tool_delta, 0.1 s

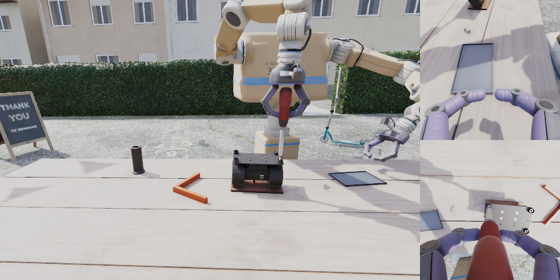R 209 124 631, -2 100 2, -100 -2 8, 23, tips 0 -21 130, 0 19 130. L 589 310 765, -69 71 -13, -14 4 99, 12, tips 0 15 130, 0 -14 131. Base. Camera 366, -1 28 96, 100 2 0

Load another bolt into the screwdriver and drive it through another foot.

R501500503500500500485t500514492i500478487 L500500500500500500501t500499500i500500500
